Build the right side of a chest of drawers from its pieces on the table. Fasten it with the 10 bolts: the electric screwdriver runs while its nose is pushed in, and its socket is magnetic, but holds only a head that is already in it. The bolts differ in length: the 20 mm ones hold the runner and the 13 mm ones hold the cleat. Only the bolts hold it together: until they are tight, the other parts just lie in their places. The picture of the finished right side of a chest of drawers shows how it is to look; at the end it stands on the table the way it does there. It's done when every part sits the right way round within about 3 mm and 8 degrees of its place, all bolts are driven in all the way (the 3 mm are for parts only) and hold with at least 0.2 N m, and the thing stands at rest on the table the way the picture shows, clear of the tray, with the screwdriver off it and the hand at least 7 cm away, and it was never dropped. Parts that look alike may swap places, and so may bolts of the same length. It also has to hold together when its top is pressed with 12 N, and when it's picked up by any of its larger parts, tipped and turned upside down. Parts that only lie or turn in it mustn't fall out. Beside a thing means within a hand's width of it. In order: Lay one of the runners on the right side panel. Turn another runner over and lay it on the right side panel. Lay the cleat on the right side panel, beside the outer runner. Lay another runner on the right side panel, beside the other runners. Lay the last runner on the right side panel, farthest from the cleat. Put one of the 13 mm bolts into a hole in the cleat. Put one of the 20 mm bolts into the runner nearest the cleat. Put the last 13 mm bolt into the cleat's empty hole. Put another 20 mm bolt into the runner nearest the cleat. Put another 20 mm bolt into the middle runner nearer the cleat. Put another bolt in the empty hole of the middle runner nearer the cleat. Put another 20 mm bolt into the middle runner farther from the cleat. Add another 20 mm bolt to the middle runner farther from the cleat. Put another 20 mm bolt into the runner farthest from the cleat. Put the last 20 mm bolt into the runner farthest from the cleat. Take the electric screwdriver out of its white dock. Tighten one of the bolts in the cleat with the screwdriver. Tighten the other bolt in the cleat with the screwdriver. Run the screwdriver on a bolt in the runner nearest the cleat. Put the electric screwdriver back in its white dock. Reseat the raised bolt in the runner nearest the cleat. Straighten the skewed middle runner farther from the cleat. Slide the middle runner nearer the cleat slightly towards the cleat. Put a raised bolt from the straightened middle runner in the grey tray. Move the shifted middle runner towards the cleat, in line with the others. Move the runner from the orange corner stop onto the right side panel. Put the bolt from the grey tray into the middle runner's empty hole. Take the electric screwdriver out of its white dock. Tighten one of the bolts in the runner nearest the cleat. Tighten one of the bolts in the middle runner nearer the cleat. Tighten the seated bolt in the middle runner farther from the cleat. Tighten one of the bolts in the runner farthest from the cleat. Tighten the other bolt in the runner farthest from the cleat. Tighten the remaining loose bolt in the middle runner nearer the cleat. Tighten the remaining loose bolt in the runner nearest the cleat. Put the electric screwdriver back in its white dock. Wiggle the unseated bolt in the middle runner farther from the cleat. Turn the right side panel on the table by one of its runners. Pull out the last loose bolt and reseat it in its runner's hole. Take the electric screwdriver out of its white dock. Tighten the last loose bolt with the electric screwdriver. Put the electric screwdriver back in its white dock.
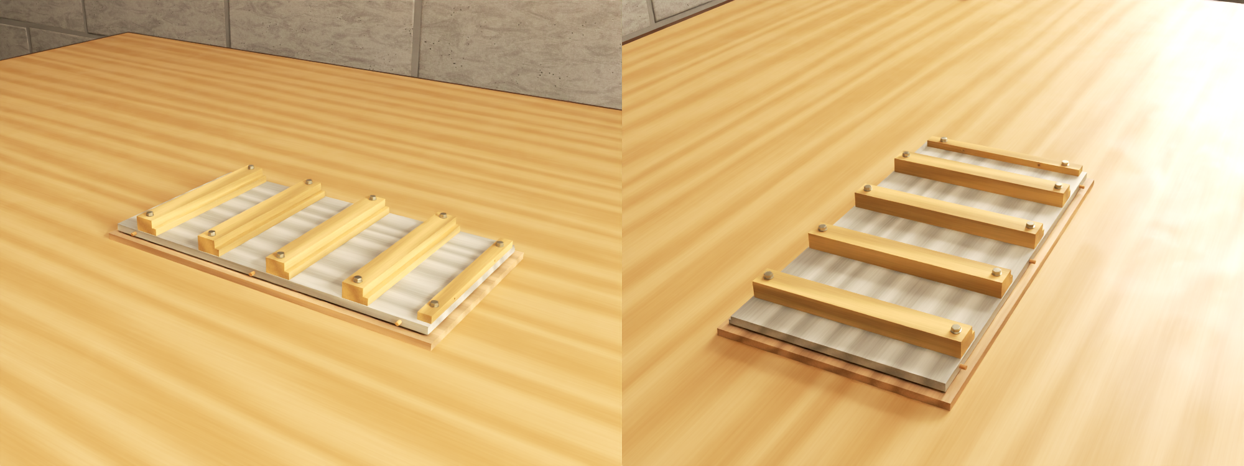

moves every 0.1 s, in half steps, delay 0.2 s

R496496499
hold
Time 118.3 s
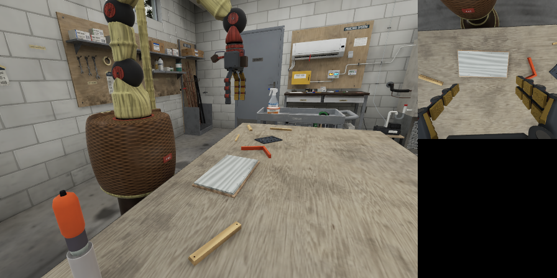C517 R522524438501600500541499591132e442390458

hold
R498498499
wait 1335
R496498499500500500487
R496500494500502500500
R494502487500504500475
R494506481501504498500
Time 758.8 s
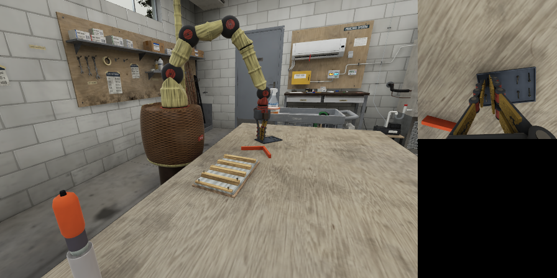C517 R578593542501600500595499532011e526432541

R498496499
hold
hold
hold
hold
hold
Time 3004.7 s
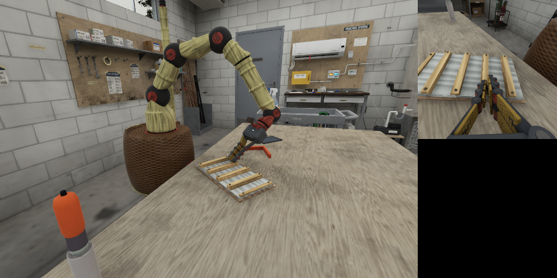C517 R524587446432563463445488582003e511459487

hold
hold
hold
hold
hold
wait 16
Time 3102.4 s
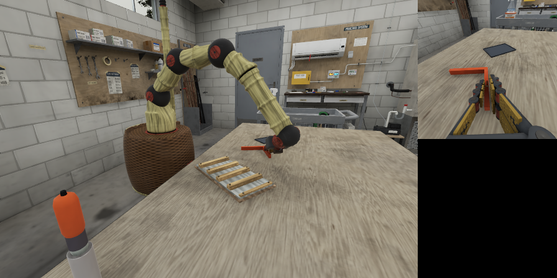C517 R572589480503550586600499497012e510477456

R498500499500500500495
hold
hold
hold
hold
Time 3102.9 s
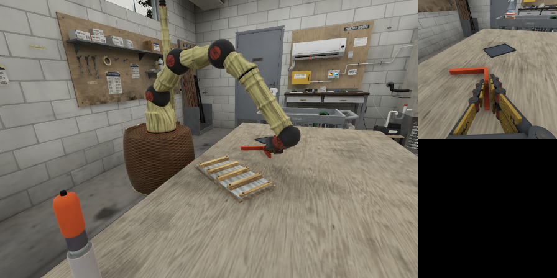C517 R572589480503550587600499497012e511477456

hold
hold
R497500501498500499497
hold
hold
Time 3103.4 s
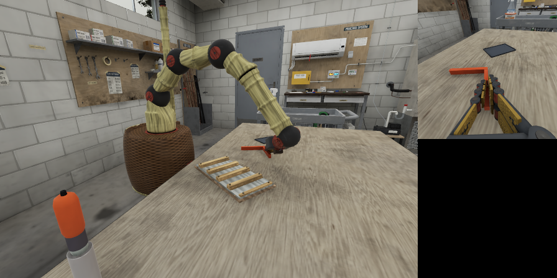C517 R572589479503550587600499497006e511477456

hold
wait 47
R497496501
R497492501
R494482498496500500500
R490470494492502499500
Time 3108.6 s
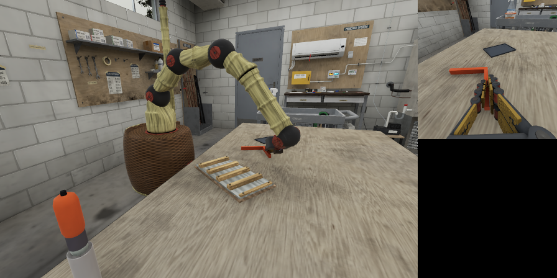C517 R572589480503550586600499497006e511477456

R479460488483502500500
R464454482474500501500
R455452472461500502500
R443458463450500502500
R437466459442500501500
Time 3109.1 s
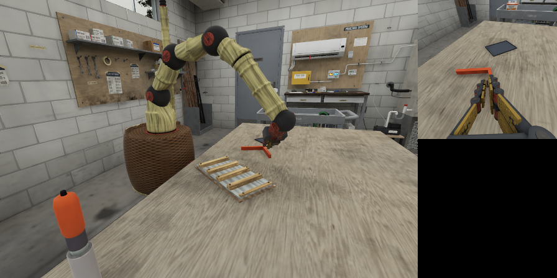C517 R568581476504563578600498496006e504464460

R433474457439500502500
R433484457438500504500
R432494455438500504500
R432498455438498504500
R432496455438498504500
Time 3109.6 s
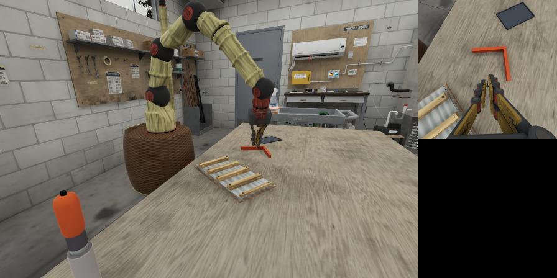C517 R551575466504593536600498496006e485439475

R434496455439500502500
R435498458441500503500e454488553
R441504465445500503500
R448512467452500503500e473522537
R463514473461500500500
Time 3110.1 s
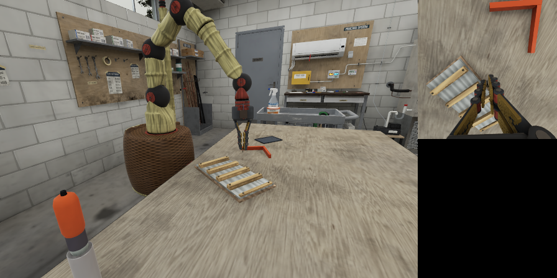C517 R533576454502599483600498497006e470428489

R473522481474500501500
R487516489485500501500
R491516495
R496508499
hold
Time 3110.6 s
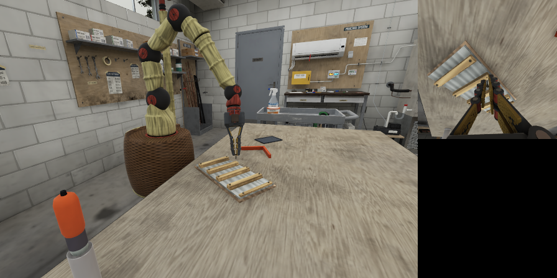C517 R526581449501591459600498497006e466433495

R498498499
hold
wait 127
R498500499
R498502499501500498500
R498504499500498496500
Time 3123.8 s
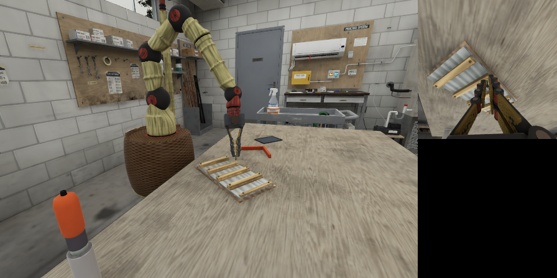C517 R526582449501591459600498497006e467434495

R498504499500498496500
R496502499
R496502499
hold
R498500499
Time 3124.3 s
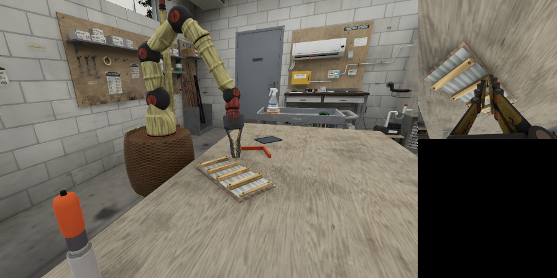C517 R526584449503591459600496498006e467435495

hold
R497498501
R496496499
hold
R498498499
hold
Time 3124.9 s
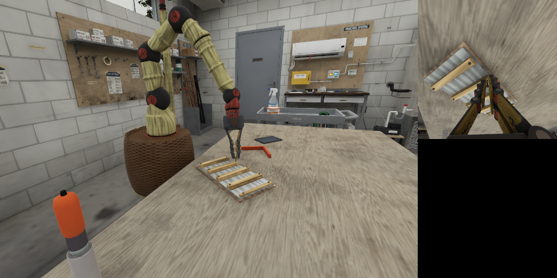C517 R526584449503591459600496498006e467435495

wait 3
R499498497
R498498499
R497498501
hold
R496498499
hold
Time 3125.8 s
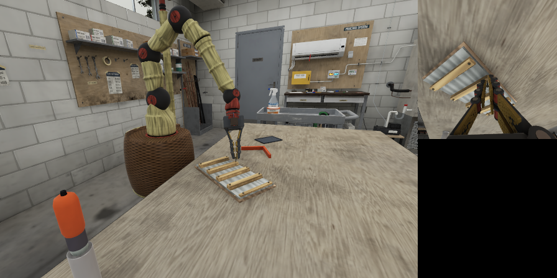C517 R526585449503591459600496498006e467435495

R498498499
hold
R498500499
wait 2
R498496499
hold
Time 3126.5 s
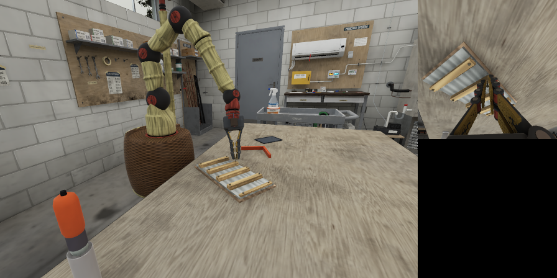C517 R526585449503591459600496498006e467436495

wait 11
R498500499
R498502499
R498502499
R498502499
R498502499
R498502499500500500507
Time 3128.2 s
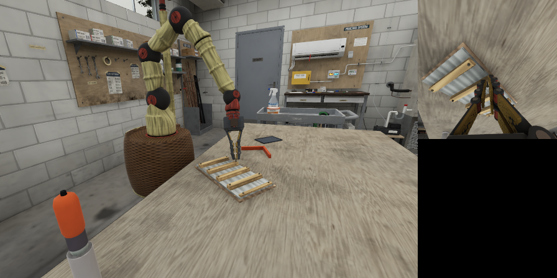C517 R526586449503591459600496498006e468436495

hold
hold
hold
hold
hold
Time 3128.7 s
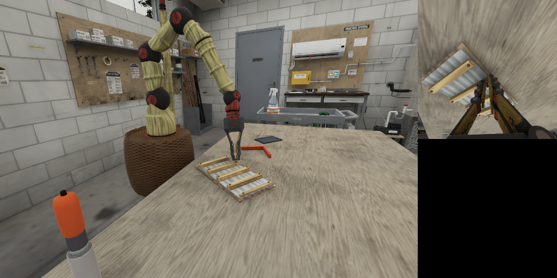C517 R526587449503591459600496498006e469437494

R496496499
R496490499
R496482499
R498472499
R498464499
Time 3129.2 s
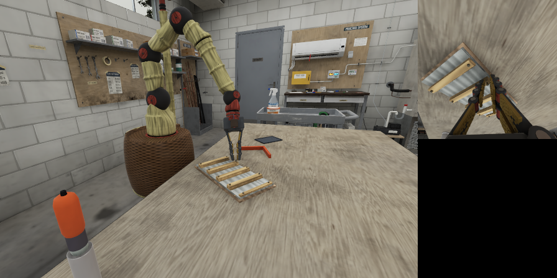C517 R526586449503591459600496498013e468436495

R498458499
R496460499
R496470499
R498480499
hold
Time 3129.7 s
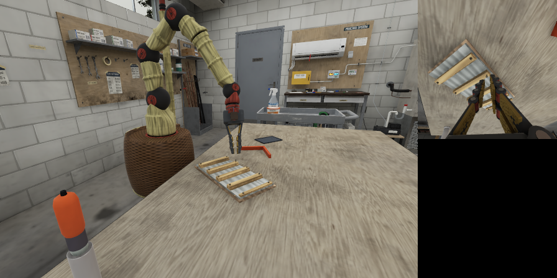C517 R526577449503591459600496498013e462431496

hold
R496498499
hold
hold
hold
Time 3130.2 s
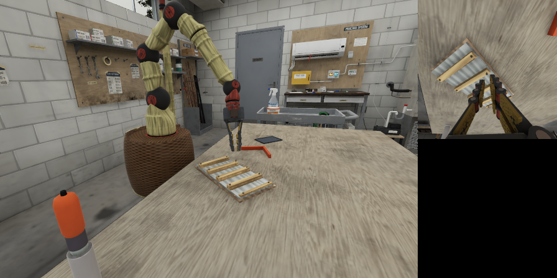C517 R526575449503591459600496498013e461430497

hold
hold
hold
hold
hold
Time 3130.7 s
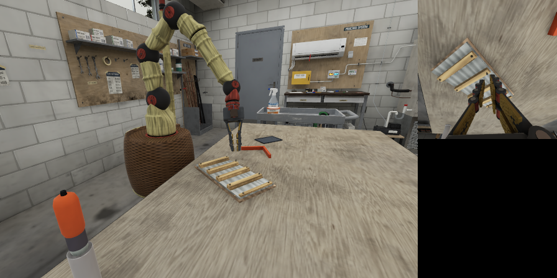C517 R526575449503591459600496498013e461430497

hold
hold
hold
hold
hold
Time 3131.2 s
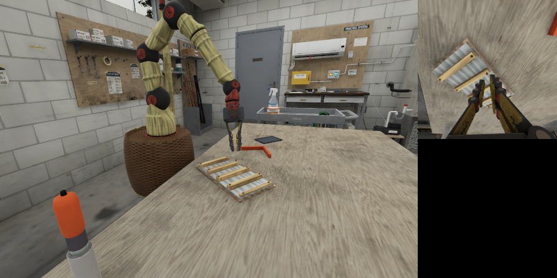C517 R526575449503591459600496498013e461430497

hold
hold
hold
hold
hold
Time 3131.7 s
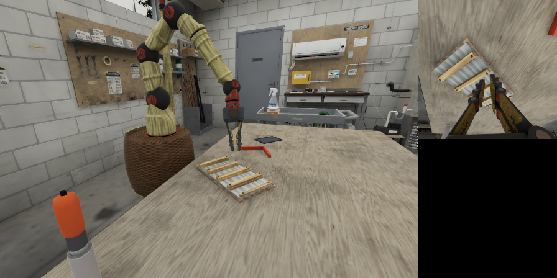C517 R526575449503591459600496498013e461430497

hold
hold
hold
hold
hold
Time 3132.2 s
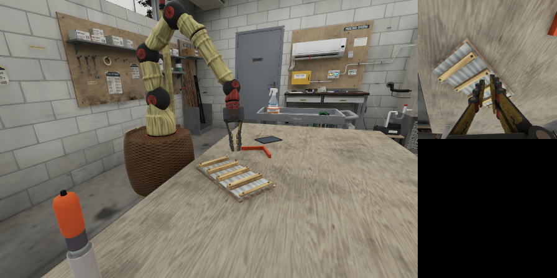C517 R526575449503591459600496498013e461430497

hold
hold
hold
hold
hold
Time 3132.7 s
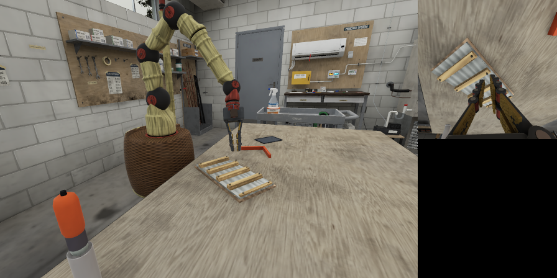C517 R526575449503591459600496498013e461430497

hold
hold
hold
hold
hold
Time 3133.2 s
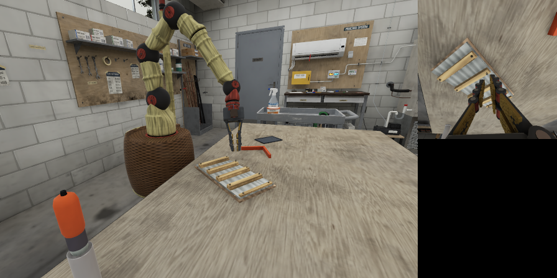C517 R526575449503591459600496498013e461430497

hold
hold
hold
hold
hold
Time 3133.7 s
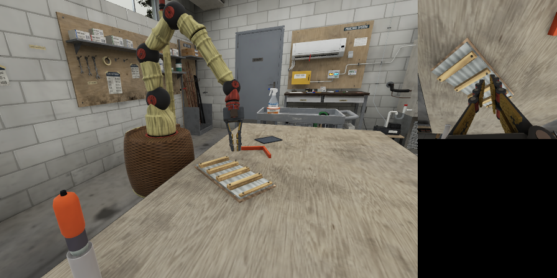C517 R526575449503591459600496498013e461430497

hold
hold
hold
hold
hold
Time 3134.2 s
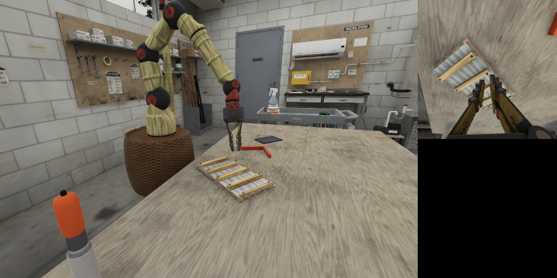C517 R526575449503591459600496498013e461430497

hold
hold
hold
hold
hold
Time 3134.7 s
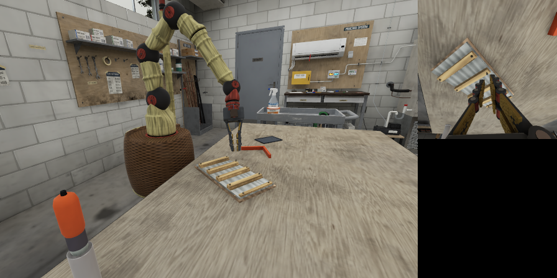C517 R526575449503591459600496498013e461430497

hold
hold
hold
hold
hold
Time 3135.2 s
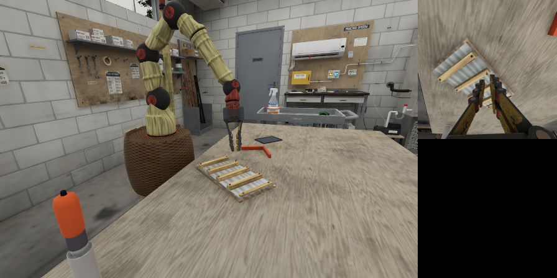C517 R526575449503591459600496498013e461430497

hold
hold
hold
hold
hold
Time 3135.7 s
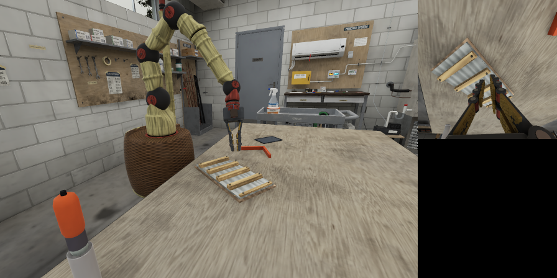C517 R526575449503591459600496498013e461430497

hold
hold
hold
hold
hold
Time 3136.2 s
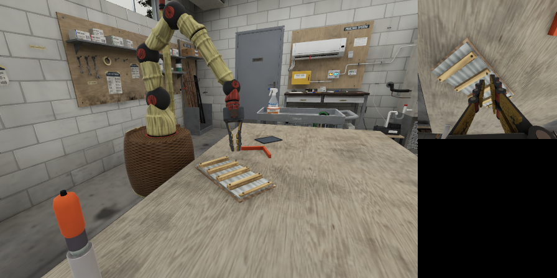C517 R526575449503591459600496498013e461430497

hold
hold
hold
hold
hold
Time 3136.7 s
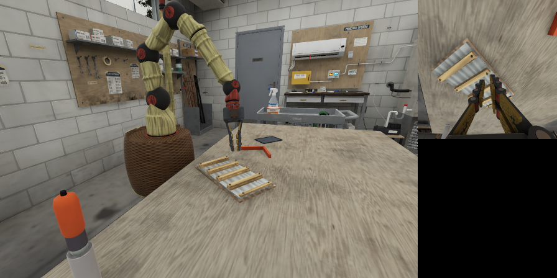C517 R526575449503591459600496498013e461430497

hold
hold
hold
hold
hold
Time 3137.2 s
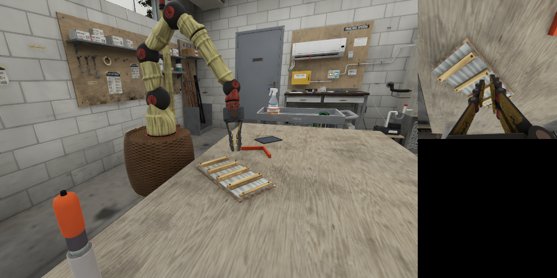C517 R526575449503591459600496498013e461430497

hold
hold
hold
hold
hold
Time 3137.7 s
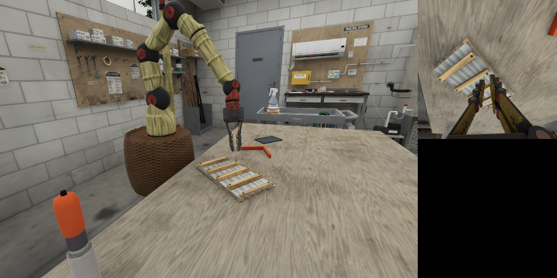C517 R526575449503591459600496498013e461430497

hold
hold
hold
hold
hold
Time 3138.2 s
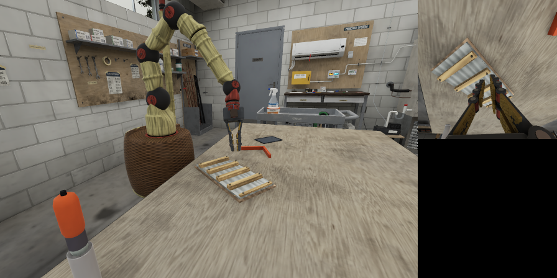C517 R526575449503591459600496498013e461430497

hold
hold
hold
hold
hold
